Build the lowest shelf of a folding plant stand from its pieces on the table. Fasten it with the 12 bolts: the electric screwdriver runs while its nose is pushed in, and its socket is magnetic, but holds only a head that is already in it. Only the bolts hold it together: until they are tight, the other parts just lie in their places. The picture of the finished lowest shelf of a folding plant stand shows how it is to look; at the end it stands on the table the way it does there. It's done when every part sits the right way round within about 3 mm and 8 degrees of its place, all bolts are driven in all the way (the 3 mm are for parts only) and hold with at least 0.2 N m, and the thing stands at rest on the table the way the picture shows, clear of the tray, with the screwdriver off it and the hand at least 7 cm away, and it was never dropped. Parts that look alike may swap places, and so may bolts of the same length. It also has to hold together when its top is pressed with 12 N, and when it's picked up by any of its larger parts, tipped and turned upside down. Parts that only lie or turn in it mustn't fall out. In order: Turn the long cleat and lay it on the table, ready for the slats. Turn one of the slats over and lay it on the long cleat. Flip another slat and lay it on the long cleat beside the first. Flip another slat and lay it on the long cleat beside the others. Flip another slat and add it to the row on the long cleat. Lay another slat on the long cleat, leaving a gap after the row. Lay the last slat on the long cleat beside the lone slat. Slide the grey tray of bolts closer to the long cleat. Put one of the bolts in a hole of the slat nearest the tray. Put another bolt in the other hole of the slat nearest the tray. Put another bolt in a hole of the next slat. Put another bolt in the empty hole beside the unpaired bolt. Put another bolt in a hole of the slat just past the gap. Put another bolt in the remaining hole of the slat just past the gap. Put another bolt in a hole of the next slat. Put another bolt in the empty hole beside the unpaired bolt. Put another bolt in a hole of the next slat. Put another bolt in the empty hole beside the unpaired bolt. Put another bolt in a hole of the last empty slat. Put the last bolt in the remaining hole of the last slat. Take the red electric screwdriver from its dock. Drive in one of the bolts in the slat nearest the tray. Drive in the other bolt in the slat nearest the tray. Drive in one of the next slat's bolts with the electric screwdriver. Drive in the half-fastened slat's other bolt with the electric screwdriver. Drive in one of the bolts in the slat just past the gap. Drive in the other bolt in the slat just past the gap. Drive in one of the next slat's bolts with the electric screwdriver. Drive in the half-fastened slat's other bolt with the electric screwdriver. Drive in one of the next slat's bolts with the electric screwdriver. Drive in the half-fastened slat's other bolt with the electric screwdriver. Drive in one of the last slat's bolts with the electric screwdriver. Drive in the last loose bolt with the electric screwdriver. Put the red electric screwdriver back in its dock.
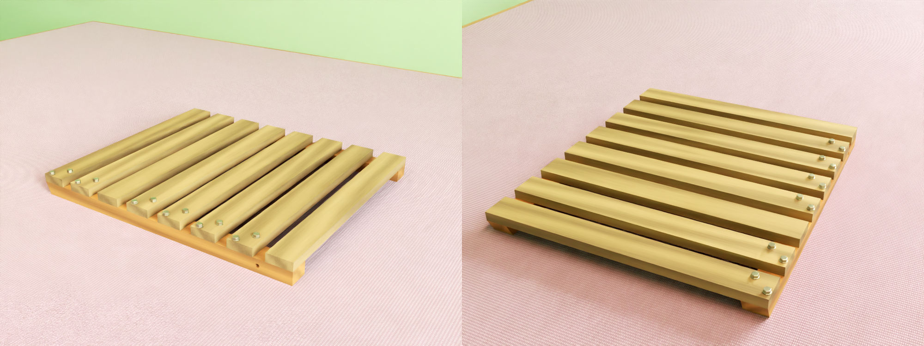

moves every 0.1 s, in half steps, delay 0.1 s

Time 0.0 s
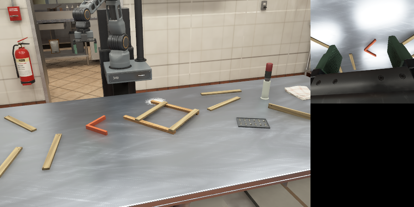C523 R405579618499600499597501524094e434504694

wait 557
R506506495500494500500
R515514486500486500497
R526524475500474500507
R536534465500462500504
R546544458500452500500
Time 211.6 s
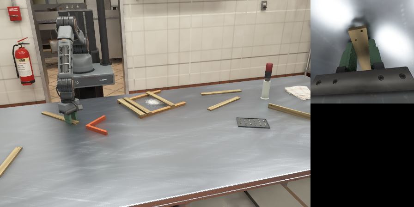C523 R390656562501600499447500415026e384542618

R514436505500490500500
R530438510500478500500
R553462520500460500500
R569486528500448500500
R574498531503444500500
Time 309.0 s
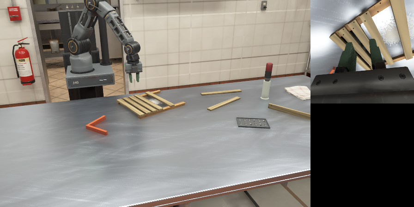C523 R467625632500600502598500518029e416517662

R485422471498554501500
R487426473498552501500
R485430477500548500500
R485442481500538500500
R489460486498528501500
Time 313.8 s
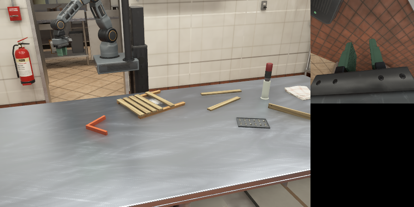C523 R344601701501600498458499409029e390509759

R513500485500494500500 B492501484
R516500485500494500500 B496501491
R516500485500494500500 B498501496
R513500485500496500500 B495501498
R510498490 B489501498
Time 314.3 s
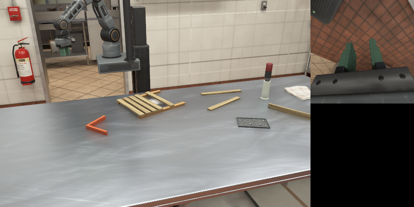C523 R348601701501600499459499409029e393509760

R508498497500498500500 B482501500
R508500497 B476501503
R508500494500498500500 B470501507
R510500493500496500500 B464500509
R508500494 B458500510
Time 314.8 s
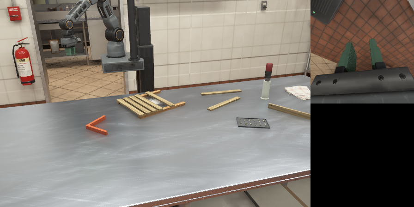C523 R359601703501600499459499409029e404509762

R506498498 B453499510
B448499509
R501500502 B443499508
R498500504 B439499506
R496500505 B436498506
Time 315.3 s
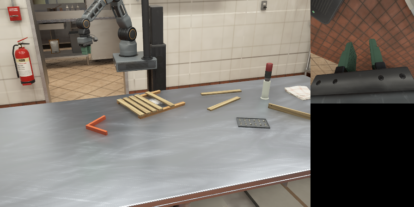C523 R386601708501600499461499408029e430509767

B433498506
R500500503 B430498504
R496500505500502500500 B428498501
R495498506 B427498500
R495498504 B426498499
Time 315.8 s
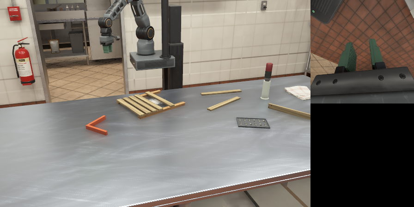C523 R422601716501600499461499408029e465509776

R495500504500502500500 B426499498
B426499497
R497500502 B427499497
B429499498
B431499498
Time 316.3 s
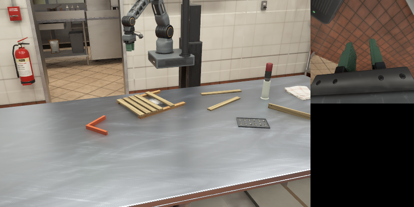C523 R460601726501600499460499408029e504509786

B434499498
B437499497
B441500497
B444500497
B448500499
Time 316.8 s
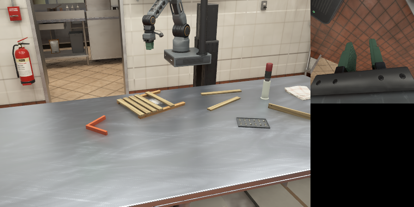C523 R493601735501600499460499408029e538509794

R502500496 B454499500
B460499500
B465500498
R497500502 B471500497
B478500498
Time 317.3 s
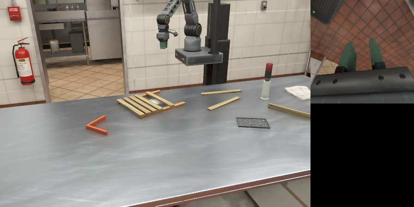C523 R517601740501600499460499408029e561509799

R499502498 B484500500
B490500500
R500500497
R502500496500498500500 B501500505
R507500492500496500500 B504500512
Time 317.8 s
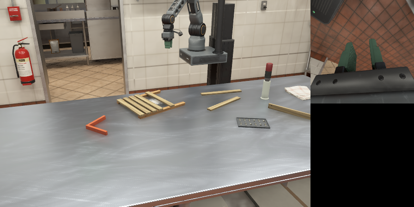C523 R524601742501600499459499409029e568509801

R514500489500496500500 B507500520
R519500485500494500500 B510500527
R519500485500494500500 B513500534
R519500485500494500500 B516500540
R519500485500494500500 B518500546
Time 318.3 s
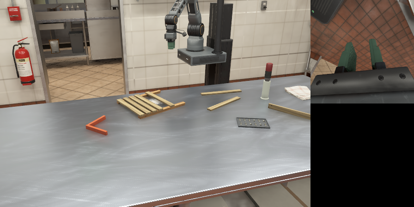C523 R530601733501600499470499405029e567509797

R519500488500494500500 B520501551
R520500490500494500500 B523501557
R518500491500494500500 B525501562
R515502491 B527502567
R520500493500496500500 B529502573
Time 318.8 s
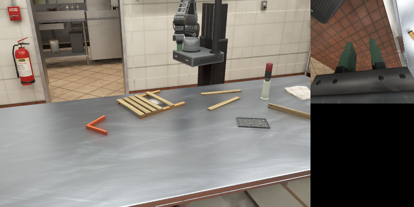C523 R544601716501600499494499400029e565509787

R519500495500494500500 B530502576
R513500497 B531503579
R513500497499496498500 B533503583
R513500497 B534503583
R507500500500498500500 B535503584
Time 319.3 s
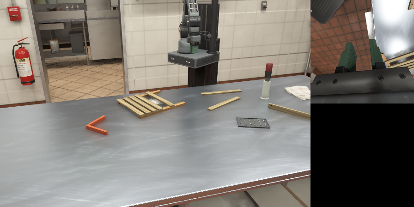C523 R567601698502600499526499403029e564509772

R506500501 B535503587
R506500501500498500500 B536504587
B536504587
B535504585
R497500500 B534503582
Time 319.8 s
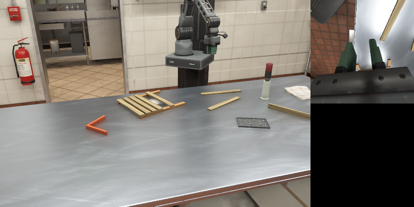C523 R595601687502600500557499418029e567509756

R496500498500502500500 B534503580
R494500495 B534503580
R495500496 B533503578
R494500499500502500500 B531503573
R492500496 B530503570
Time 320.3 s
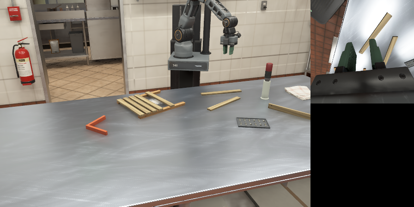C523 R620601684502600501578499438029e574509742

R491500492500504500500 B528503565
R490500490500504500500 B526502561
R487500490500504500500 B523502555
R487498490500504500500 B522502552
R489498489500504500500 B520502547
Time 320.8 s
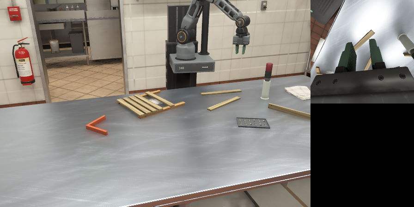C523 R639601685502600501590499456029e581509732

R489500486500504500500 B517502540
R486500485500506500500 B514502533
R486500485500506500500 B511501529
R487500483500506500500 B509501523
R487500483500506500500 B506501516
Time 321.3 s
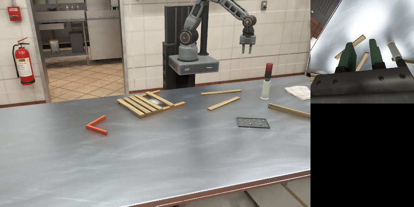C523 R648601685502600502594499465029e586509726

R487500483500506500500 B503501510
R485500484500506500500
R486500485
R491500489500502500500
R495498494
